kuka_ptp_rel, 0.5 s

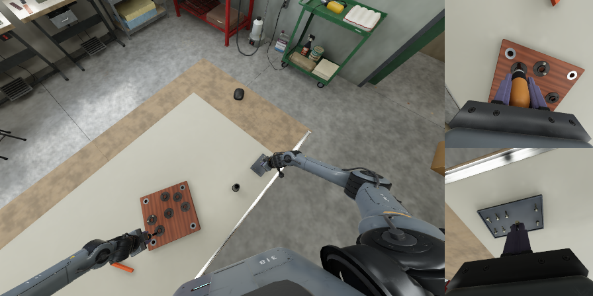R joints 16 48 -60 73 -31 -22 57, 372 -356 57, 19 10 -98, -45 90 0, 3. L joints 54 73 -124 110 -24 -29 34, 185 400 153, 0 1 -100, 98 21 0, 31. Torso joints 677. Base. Camera 213 -17 1024, 35 -11 -93, -30 -95 0

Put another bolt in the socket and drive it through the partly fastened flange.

R: PTP_REL {A1 0.31, A2 1.26, A3 -3.12, A4 3.14, A5 3.49, A6 0.05, A7 -5.52}
R: GRIP(0.0)
L: PTP_REL {A1 0.80, A2 1.30, A3 0.33, A4 1.60, A5 -1.26, A6 -0.43, A7 0.06}
L: GRIP(0.3)
